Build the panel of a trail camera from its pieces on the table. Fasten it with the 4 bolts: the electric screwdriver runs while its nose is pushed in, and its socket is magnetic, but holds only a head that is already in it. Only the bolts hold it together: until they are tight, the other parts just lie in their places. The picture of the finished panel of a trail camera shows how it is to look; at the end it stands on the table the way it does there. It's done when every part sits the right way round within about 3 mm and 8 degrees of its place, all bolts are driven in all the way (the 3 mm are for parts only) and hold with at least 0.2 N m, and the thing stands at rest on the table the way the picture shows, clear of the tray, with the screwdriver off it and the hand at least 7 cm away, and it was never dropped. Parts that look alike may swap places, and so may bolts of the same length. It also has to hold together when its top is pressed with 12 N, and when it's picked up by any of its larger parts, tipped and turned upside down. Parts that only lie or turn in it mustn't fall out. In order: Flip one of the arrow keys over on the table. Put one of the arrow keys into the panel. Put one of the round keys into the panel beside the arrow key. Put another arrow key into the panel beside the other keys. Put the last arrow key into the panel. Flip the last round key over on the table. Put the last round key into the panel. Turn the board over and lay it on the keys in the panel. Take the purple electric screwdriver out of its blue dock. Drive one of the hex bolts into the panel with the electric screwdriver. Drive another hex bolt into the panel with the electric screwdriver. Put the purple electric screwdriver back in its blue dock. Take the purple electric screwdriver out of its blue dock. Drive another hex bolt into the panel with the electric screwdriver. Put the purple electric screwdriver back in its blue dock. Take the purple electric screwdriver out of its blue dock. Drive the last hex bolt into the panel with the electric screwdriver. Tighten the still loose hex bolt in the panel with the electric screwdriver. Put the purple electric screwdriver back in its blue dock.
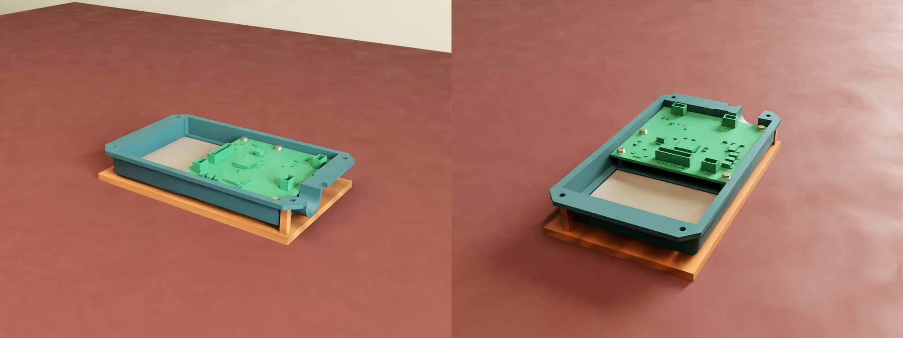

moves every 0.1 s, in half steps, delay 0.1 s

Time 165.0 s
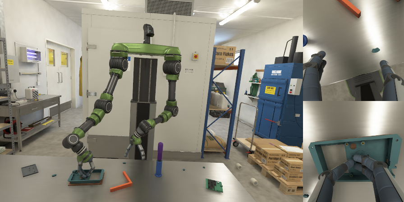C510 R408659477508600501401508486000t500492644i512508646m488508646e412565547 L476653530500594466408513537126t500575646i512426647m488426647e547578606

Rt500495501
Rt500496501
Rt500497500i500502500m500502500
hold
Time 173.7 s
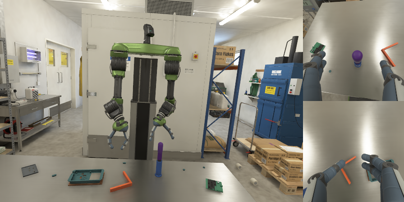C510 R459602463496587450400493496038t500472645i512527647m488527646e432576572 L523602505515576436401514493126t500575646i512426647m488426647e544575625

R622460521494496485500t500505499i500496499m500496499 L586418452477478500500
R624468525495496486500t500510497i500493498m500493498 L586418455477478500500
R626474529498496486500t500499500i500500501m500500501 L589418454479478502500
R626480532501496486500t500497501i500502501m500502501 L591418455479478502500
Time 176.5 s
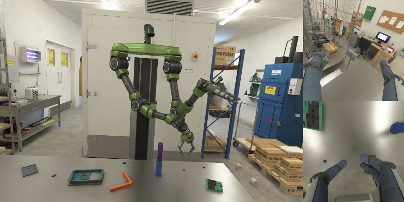C510 R567633516501600499400501502030t500476645i512523646m488523646e477560563 L606525461563529428430480431126t500575646i512426647m488426647e555573569

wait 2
R499498502
hold
R499504502 L498504503
R499518502e501518498 L498518503e501520498
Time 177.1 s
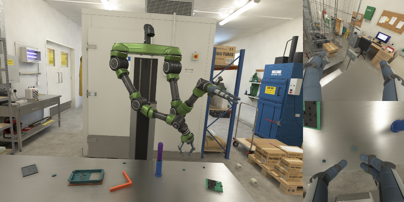C510 R567634517500600500400500503030t500476645i512523646m488523646e478560563 L606525461563529428430480431126t500575646i512426647m488426647e555573569

R499538502e501538498 L498538503e501540498
R496556502e501560498 L498556503e502560497
R496566502e501570498 L497566500e504570495
R497570500e501574498 L497570500e504574495
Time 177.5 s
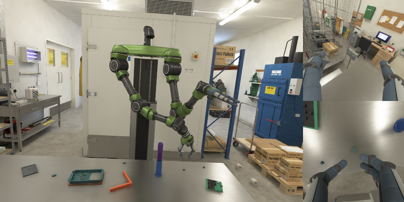C510 R567640517500600500400500503030t500476645i512523646m488523646e478564563 L606531461563529428430480431126t500575646i512426647m488426647e555578569

R499566502e501572498 L496566502e504572495
R499554502e501564498 L496554505e505564494
R499534502e501548498 L498534503e504546491
hold
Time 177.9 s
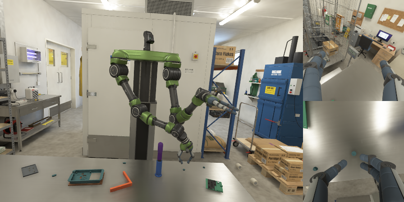C510 R567651517500600500400500503030t500476645i512523646m488523646e478574563 L606542461562530428430481431126t500575646i512426647m488426647e555588570

hold
R499500502
hold
hold
hold
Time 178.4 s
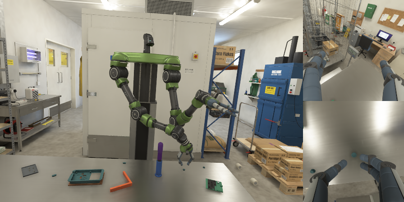C510 R567653517500600500400500503030t500476645i512523646m488523646e478578563 L606544461563529428430480431126t500575646i512426647m488426647e555591569

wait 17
R499500502m500499500
R499508502t500506499i500495499m500495499
R499518502t500513496i500490497m500490497
R497532500t500522491i500482494m500483494
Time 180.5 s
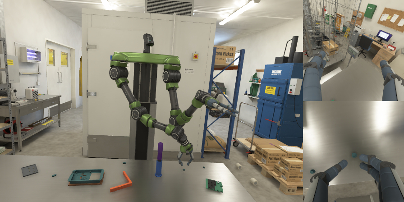C510 R567654517500600500400500503025t500479645i512521646m488520646e478578563 L606544461563529428430480431126t500575646i512426647m488426647e555591569

R496540502t500521491i500483494m500483494
R496538499t500516492i500485495m500486495
R497530500t500486508i500509505m500509505
R498518499
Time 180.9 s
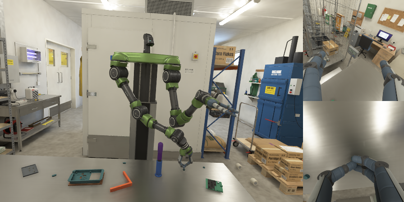C510 R567660517500600500400500503000t500498637i512505641m488505641e480576562 L606544461563529428430480431126t500575646i512426647m488426647e555591569

R497512500t500485507
hold
hold
Ri500501500m500501500
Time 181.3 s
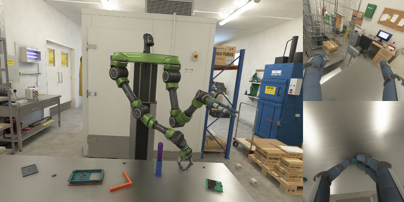C510 R567662516500600500400500503017t500482645i512516646m488516646e481575561 L606544461563529428430480431126t500575646i512426647m488426647e555591569

hold
R499498502500498500500
hold
hold
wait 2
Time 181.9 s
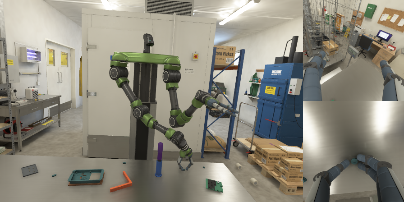C510 R567662516500600500400500502018t500482645i512517646m488517646e481574560 L606544461563529428430480431126t500575646i512426647m488426647e555591569

Rt500505500i500495500m500496500
hold
Rt500505500i500495500m500495500
Rt500505500i500495500m500495500
Rt500505500i500495500m500495500
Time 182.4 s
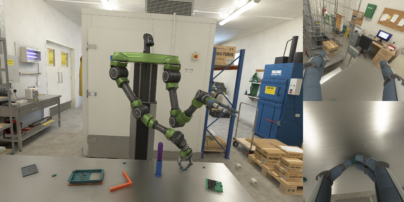C510 R567662516500600500400500502008t500487645i512512647m488513646e481574560 L606544461563529428430480431126t500575646i512426647m488426647e555591569

Rt500505500i500495500m500495500
Rt500500499i500495500m500501500
Rt500502499i500499499m500498499
Rt500505498i500498498m500496498
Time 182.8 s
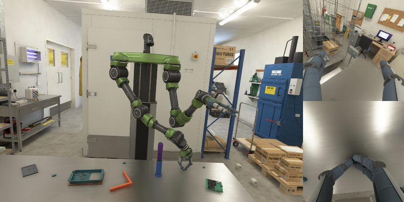C510 R567662516500600500400500502002t500490645i512507647m488510647e481574560 L606544461563529428430480431126t500575646i512426647m488426647e555591569

L498498503
R498498503m500497499
Ri500499500
hold
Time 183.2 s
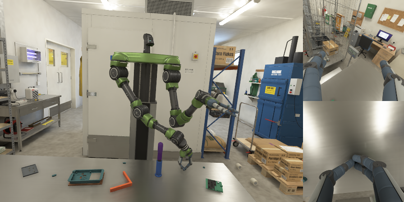C510 R567662516500600500400500502000t500494644i512506645m488508646e481574560 L606544461563529428430480431126t500575646i512426647m488426647e555591569

hold
hold
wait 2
R496496502
R496490502
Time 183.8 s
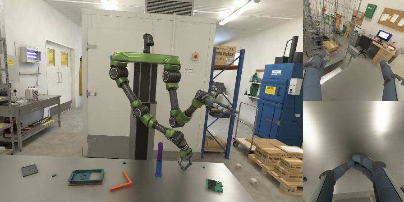C510 R567662516500600500400500502000t500494644i512506646m488508646e481575561 L606544461563529428430480431126t500575646i512426647m488426647e555591569

R494478501
R494468501
R496466502
R496470502
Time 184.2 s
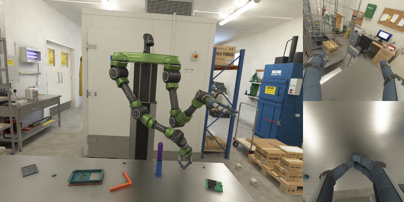C510 R566658516500600500400500502000t500494644i512506646m488508646e479577562 L606544461563529428430480431126t500575646i512426647m488426647e555591569

R498480503
hold
hold
hold
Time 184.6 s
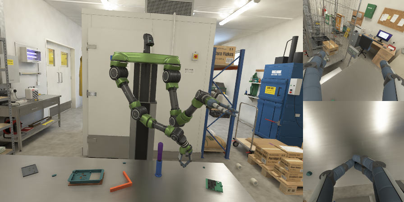C510 R566656516500600500400500502000t500494644i512506646m488508646e478578562 L606544461563529428430480431126t500575646i512426647m488426647e555591569

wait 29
R497496500
R498492499498502496500
R499484494496502495500
R500468487492502487500
R501448478489504482500
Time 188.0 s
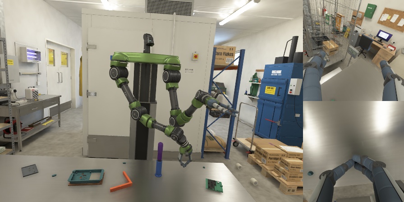C510 R567655516502600499400502503000t500494644i512506646m488508646e477579563 L606544461563529428430480431126t500575646i512426647m488426647e555591569

R493426470484504475500
R486406462481506468500
R475394456478508466500
R465390454478510466500
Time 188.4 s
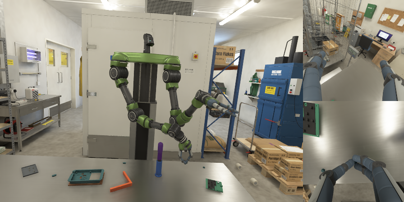C510 R566645511514599491401514504000t500494644i512506646m488508646e470583566 L606544461563529428430480431126t500575646i512426647m488426647e555591569

R454388451480510467500
R446390452480510470500
R436392452480512473500
R428398453480514473500
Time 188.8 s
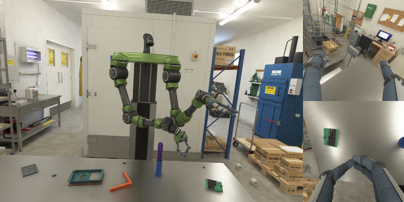C510 R561627503531593479406533507000t500494644i512506646m488508646e459589570 L606544461563529428430480431126t500575646i512426647m488426647e555591569

R419402455481514476500
R411408456482514477500
R404414455484516481500
R396424455485518484500
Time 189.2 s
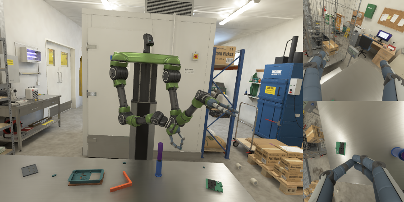C510 R549611495542585467412547509000t500494644i512506646m488508646e450593574 L606544461563529428430480431126t500575646i512426647m488426647e555591569

R390434453485520486500
R386444452487520488500
R382454454490522490500
R378464456492522491500
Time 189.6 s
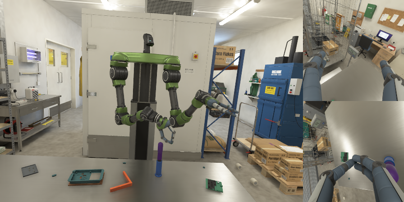C510 R532599486545578456418556514000t500494644i512506646m488508646e442595577 L606544461563529428430480431126t500575646i512426647m488426647e555591569

R374474458493524492500
R372484461495524494500
R372496464497524498500
R374504465498524499500
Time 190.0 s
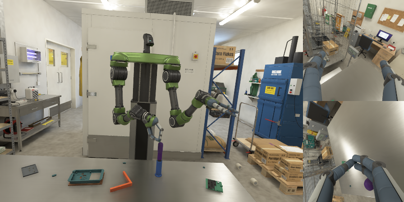C510 R512594479543574448423560522000t500494644i512506646m488508646e436596582 L606544461563529428430480431126t500575646i512426647m488426647e555591569

R376512469501526498500
R376518469501526498500
R376524472503526500500
R376526475506526499500
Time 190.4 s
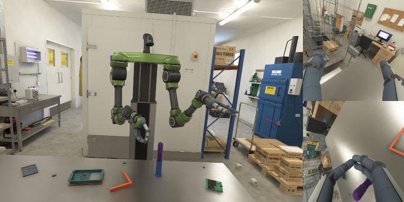C510 R492596472536573442428561532000t500494644i512506646m488508646e432597586 L606544461563529428430480431126t500575646i512426647m488426647e555591569

R376534479507528500500
R375542484510528500500
R375548487510526500500
R377554491511526498500
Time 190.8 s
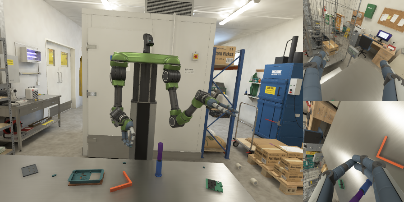C510 R471601468528575440434560545000t500494644i512506646m488508646e430597590 L606544461563529428430481431126t500575646i512426647m488426647e555591569

R382558491513526500500
R385564494514526498500
R386568495514526498500
R387572501514524498500
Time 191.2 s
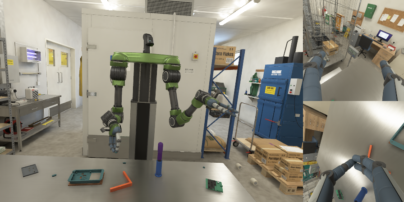C510 R452610466521579443442557558000t500494644i512506646m488508646e430597592 L606544461563529428430481431126t500575646i512426647m488426647e555591569

R388574503515524496500
R388578506517524498500
R392584507518524496500
R397588511519522494500
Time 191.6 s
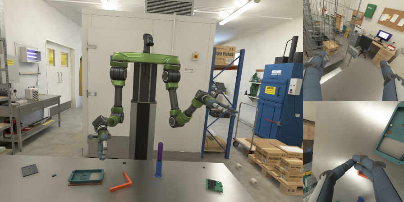C510 R433623466515584447451553570000t500494644i512506646m488508646e429597592 L606544461563529428430481431126t500575646i512426647m488426647e555591569

R405590514520522493500
R411592519520520493500
R426586519519518492500
R440576517516514492500
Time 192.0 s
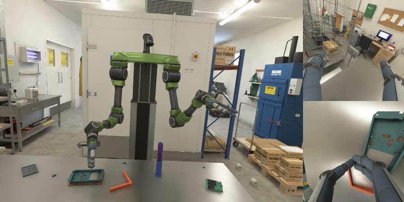C510 R417638467512589455462546581000t500494644i512506646m488508646e428597590 L606544461563529428430481431126t500575646i512426647m488426647e555591569

R458558513514512495500
R473542510
R484524508506504499500
hold
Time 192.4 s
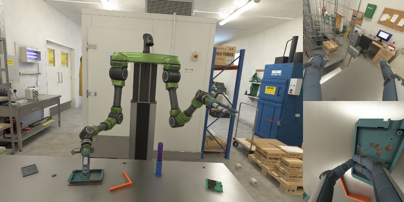C510 R409649470513591462470540586000t500494644i512506646m488508646e427597587 L606544461563529428430481431126t500575646i512426647m488426647e555591569

hold
hold
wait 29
R500502500
R500508500
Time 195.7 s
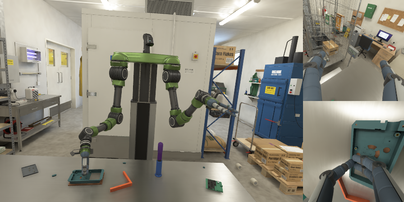C510 R408650470513592463470539587000t500494644i512506646m488508646e427597587 L606544461563529428430481431126t500575646i512426647m488426647e555591569

R500516500
R500526500
R500532500
R500532503
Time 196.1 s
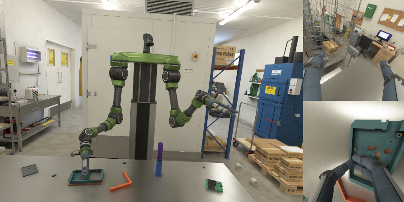C510 R408653470513592463471539587000t500494644i512506646m488508646e427597586 L606544461563529428430481431126t500575646i512426647m488426647e555591569

R500528503
R500520503
R500512503
R499508502
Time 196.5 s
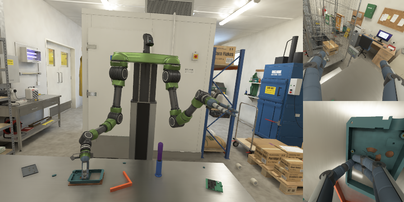C510 R408658470513592463471539587000t500494644i512506646m488508646e426597585 L606544461563529428430481431126t500575646i512426647m488426647e555591569

hold
hold
hold
hold
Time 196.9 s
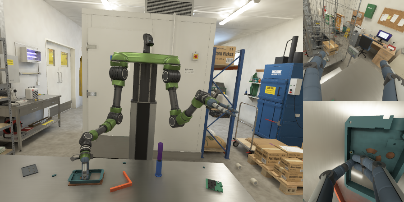C510 R408659470513592463470539587000t500494644i512506646m488508646e426597585 L606544461563529428430481431126t500575646i512426647m488426647e555591569

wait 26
R500500503t500501500
Rt500498500i500501500m500500501
Rt500495501i500504501m500502501
R499498504t500495501i500505501m500503501
Rt500496501
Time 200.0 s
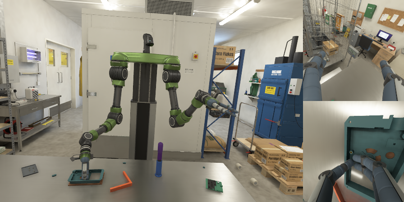C510 R408659470513592463470539587000t500491645i512508646m488509647e426597585 L606544461563529428430481431126t500575646i512426647m488426647e555591569

hold
Rt500498501i500502501m500501500
hold
R500498503t500497500i500503500m500501499
R500494503t500498500
R500488503t500493500i500507500m500504500
